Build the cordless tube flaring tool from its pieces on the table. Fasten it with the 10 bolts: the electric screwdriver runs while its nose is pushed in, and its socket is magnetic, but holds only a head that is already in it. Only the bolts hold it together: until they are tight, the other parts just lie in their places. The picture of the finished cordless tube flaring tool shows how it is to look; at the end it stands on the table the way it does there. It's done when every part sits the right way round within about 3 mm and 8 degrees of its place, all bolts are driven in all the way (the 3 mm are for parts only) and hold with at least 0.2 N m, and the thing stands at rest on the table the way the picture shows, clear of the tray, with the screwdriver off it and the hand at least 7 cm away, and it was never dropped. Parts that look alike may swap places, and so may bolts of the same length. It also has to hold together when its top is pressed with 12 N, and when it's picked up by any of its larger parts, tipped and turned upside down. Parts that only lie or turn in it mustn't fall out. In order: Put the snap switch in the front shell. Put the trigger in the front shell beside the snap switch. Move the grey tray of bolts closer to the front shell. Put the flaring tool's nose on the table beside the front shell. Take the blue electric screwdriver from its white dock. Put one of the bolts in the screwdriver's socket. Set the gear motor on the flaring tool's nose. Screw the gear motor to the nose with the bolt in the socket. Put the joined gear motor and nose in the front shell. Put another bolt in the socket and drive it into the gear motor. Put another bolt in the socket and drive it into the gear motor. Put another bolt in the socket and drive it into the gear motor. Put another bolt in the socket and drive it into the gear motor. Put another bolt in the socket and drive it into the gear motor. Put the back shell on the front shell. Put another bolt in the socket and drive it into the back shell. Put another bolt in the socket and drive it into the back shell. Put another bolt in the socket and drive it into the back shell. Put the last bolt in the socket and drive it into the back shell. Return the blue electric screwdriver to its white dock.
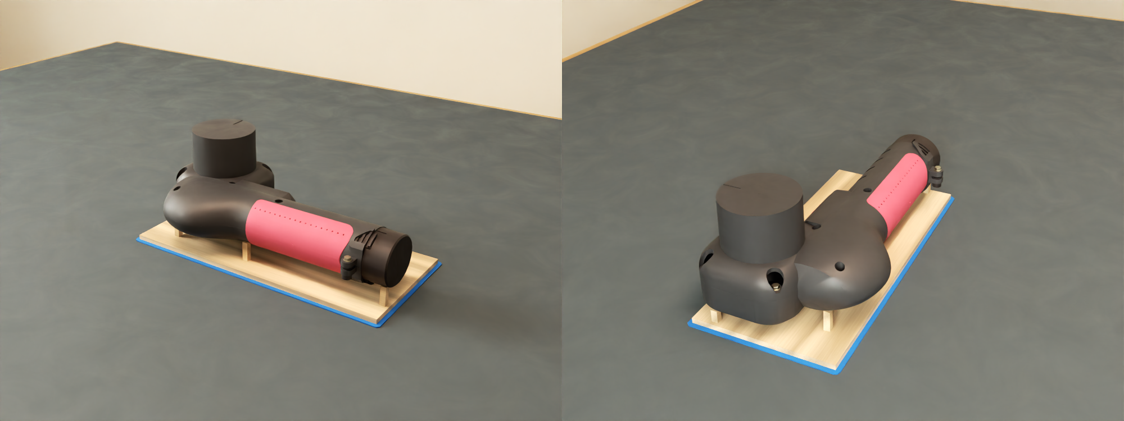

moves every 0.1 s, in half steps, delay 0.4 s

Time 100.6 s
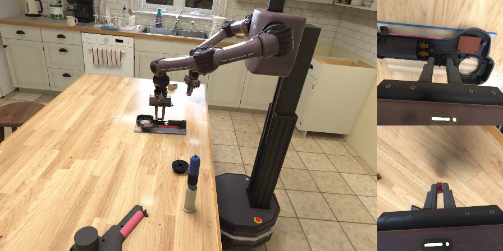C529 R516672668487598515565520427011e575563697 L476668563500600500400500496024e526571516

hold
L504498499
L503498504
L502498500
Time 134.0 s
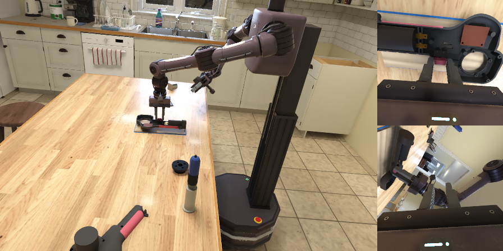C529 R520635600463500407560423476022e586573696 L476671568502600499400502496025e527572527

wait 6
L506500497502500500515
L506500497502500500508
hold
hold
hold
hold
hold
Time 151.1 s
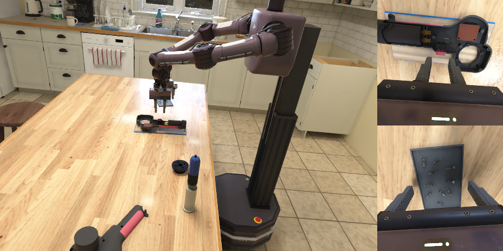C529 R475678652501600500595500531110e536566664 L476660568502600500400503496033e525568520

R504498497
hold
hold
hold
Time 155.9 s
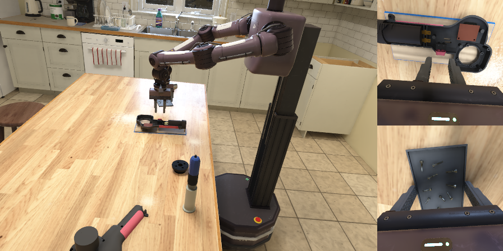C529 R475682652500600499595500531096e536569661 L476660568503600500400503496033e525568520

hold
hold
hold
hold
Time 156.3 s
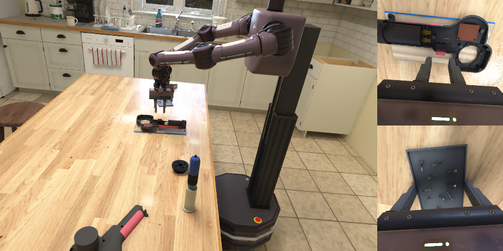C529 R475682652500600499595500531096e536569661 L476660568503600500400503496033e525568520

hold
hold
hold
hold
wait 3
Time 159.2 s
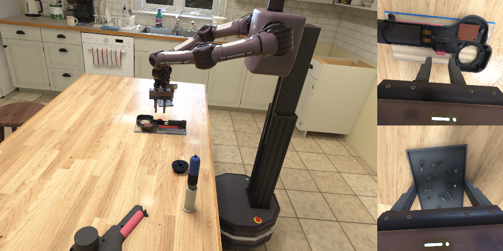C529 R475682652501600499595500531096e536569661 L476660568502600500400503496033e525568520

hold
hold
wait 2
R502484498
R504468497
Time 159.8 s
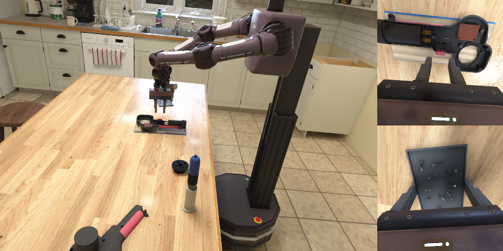C529 R475682652500600499595500531096e536569661 L476660568502600500400503496033e525568520

R516454485500504502500e505468526
R539444469500508502500
R560454451500512500500
R569470441500514500500
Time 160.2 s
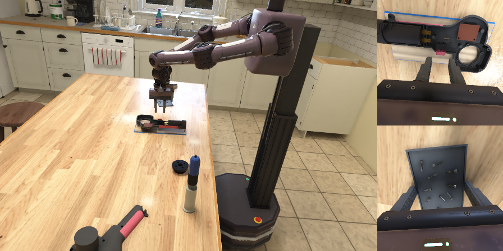C529 R475682652501600499595500531096e536568662 L476660568503600500400503496033e525568520

R572482434500514500500
R572482434500514498500
R572480436500514498500
R574480436500514500500e505502505
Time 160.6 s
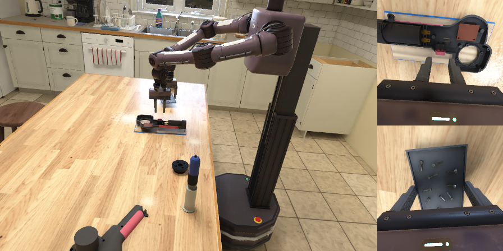C529 R482673646500600499597500525096e540562671 L476660568503600500400503496033e525567520

R574480436500514500500
R574480436500514500500
R572484436500514500500
R566490439500512498500
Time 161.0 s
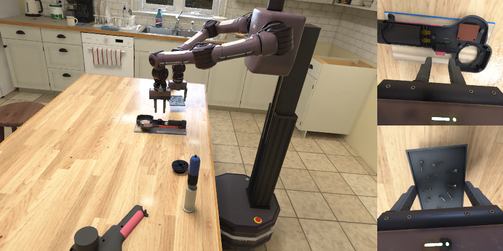C529 R498670632500600500599500514096e544562676 L476660568503600500400503496033e525567520

R549512455500510498500
R528538475e490524479
R515542491500502500500 Le499494514
R506530497
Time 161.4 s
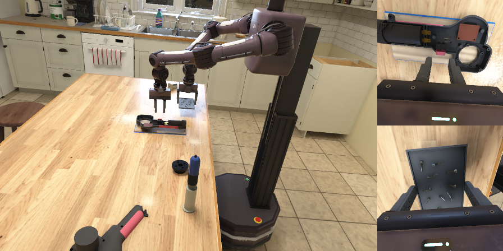C529 R514667618499600500600501502096e545564676 L476660568503600500400503496033e525567520

R502512498
hold
R502492498
hold
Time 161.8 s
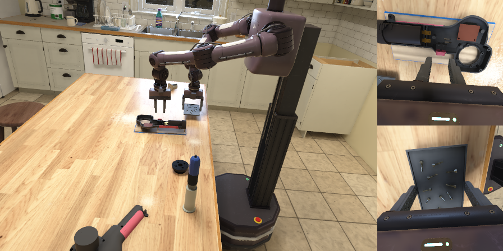C529 R521675612500600500600500497096e544569673 L476661568503600500400503496033e525567521

hold
hold
hold
hold
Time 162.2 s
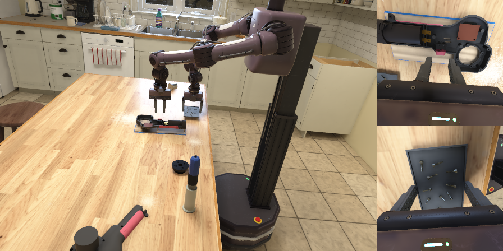C529 R521677612500600500600500497096e544570672 L476660568503600500400503496033e525566521

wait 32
R502494498
R502504498
R502512498
R502512498498500502500
R501508496
R502504500
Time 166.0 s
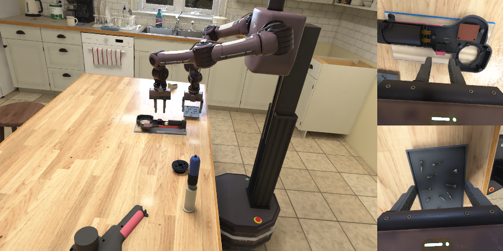C529 R521678612500600500600500497096e544570672 L476660568503600500400503496033e525566521

R502502498
hold
hold
hold
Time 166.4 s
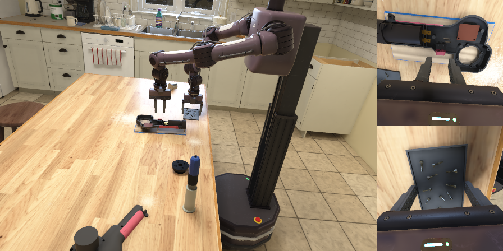C529 R521682612499600499600501497096e544572671 L476660568503600500400503496033e525566521

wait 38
R504502497500498502514
hold
hold
hold
hold
hold
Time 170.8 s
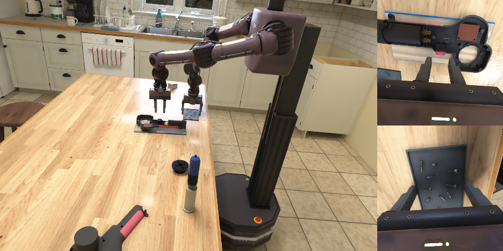C529 R521682612500600499600500497096e544572671 L476660568502600500400503496033e525566521

R502500500
R502490500
R502474500
R502450500
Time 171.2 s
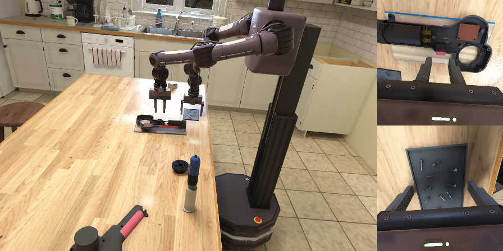C529 R521682612500600499600500498109e544572670 L476660568503600500400503496033e525566521

R504432497
R502424498
R502428500
R500442500e493472505
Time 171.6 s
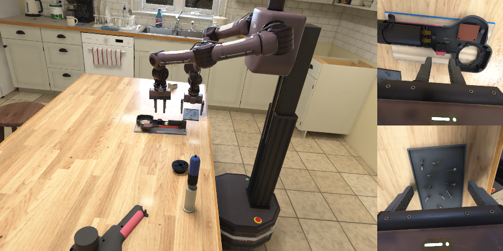C529 R521680612499600499600501498110e544571671 L476660568503600500400503496033e525566521

R500460498
R502478500
hold
hold
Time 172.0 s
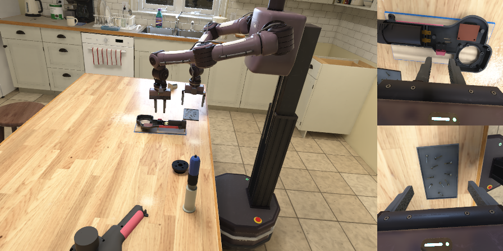C529 R521664612499600499600501498110e545565676 L476660568503600500400503496033e525566521

R502500498
hold
hold
hold
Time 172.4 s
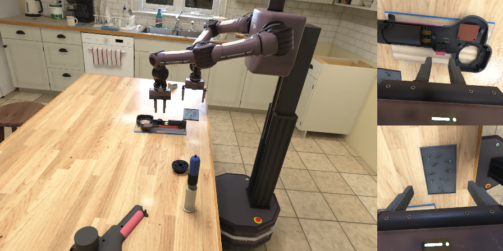C529 R521659612499600499600501498110e544562677 L476660568502600500400503496033e525567521

hold
B501507507
B501521521
L503498491500500500500 B502536535
B502545544
B502546546
B502539539
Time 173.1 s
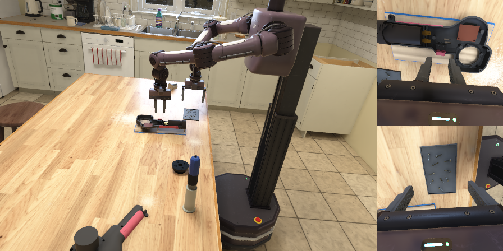C529 R520659611499600499600501499110e543562675 L476660567502600500400502495033e525567519

B501525524
B500511511
L503496518 B502511512
B506524525
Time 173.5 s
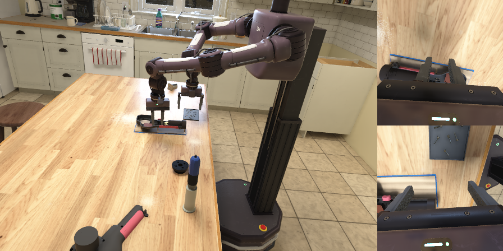C529 R515659579499600499599501511110e530562646 L476661530503600501402503483033e531567490

B509538540
R501496471504500499500 B511546547
B511544544
B508534532
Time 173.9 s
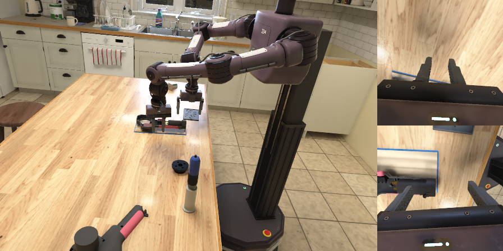C529 R515659567499600499599501517110e525562634 L479660516502600500403502478033e535567478

L506492523498502500500 B503517516
hold
hold
hold
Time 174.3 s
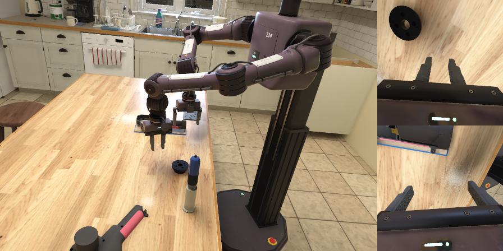C529 R511659531500600500596500529110e513562601 L482661476503600502406503465033e544567448

hold
hold
hold
hold
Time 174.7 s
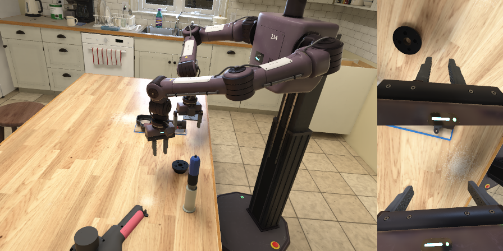C529 R512659529500600499595501532110e512561597 L484660473502600500407502463033e546567444

hold
hold
hold
hold
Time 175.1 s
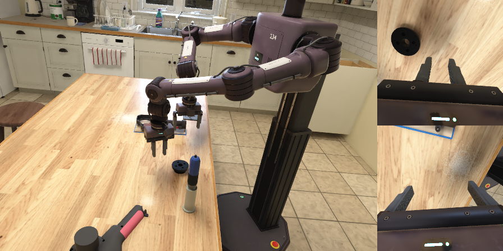C529 R512659526500600499595500532110e511562595 L484661470503600501407503463033e546567443

hold
hold
hold
hold
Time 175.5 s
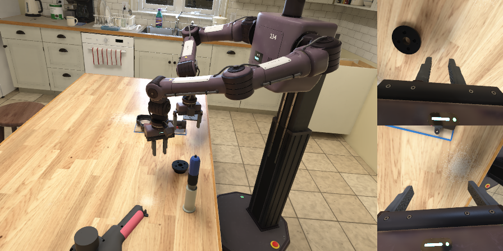C529 R512659527500600499595501532110e512562596 L484660472503600501407503463033e546567443

hold
hold
hold
hold
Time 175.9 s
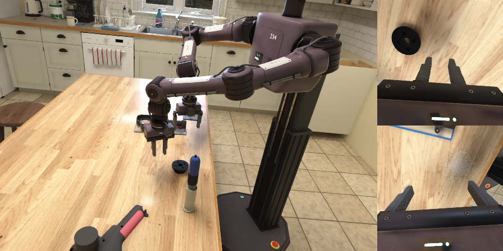C529 R512659527500600499595500532110e512562596 L484660471503600501407503463033e546567443

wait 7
R502498498
R501498486500502500500 L510488490
R501496469500504500496 L517476479
R498494443500506500500 L524460463
R496492419500508500492 L534446449e516460430
R495490405500510500500e479490402 L540438440e519436424
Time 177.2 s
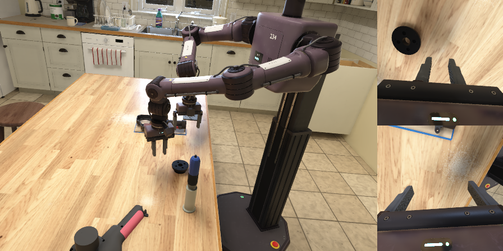C529 R512659527500600499595500532110e512562595 L484660471503600501407503463033e546567443

R493488402502510500489 L544434437e524428431
R490488398500510500500 L546432439e530424438
R494490399500512500497 L546432439e533420445
R493490402500512502500 L544434439e536418453
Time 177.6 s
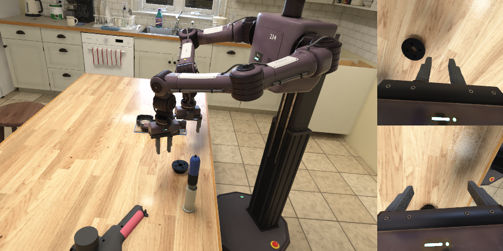C529 R511658513500600499596500526103e509564585 L490651462502600501407502463033e549562431

R493492402498510500500e515508404 L542436440e540420460
R495516424498508500500 L544436439e547430465
R496542452 L542430440e551438469
R496546478500502502500 L539430444
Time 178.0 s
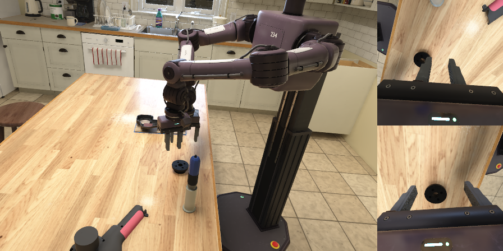C529 R508656490501600500598499518095e507561562 L499636448502600501407502463033e557545415

R500538498500502500503 L538438451e547462477
R501522504 L530452462e535462490
R501508506498500500500 L520466474
R501500504 L510482488
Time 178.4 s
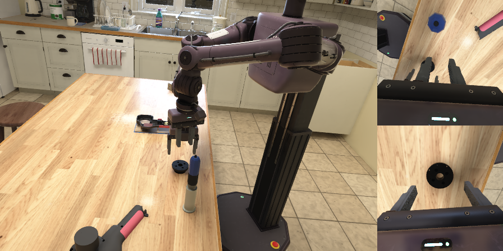C529 R507662475501600500599499513095e512564544 L508621434502600501407502463033e569528405

R500500502500500500496
hold
hold
R503496504498500502506
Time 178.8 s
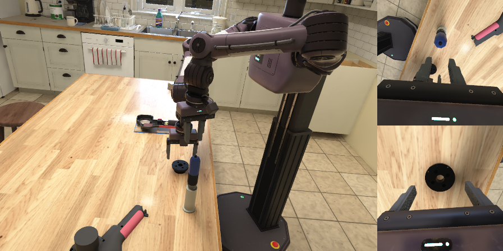C529 R507666475501600500599499512098e513567542 L514612426502600501407503463033e578521401

hold
R501498504500500500500
hold
hold
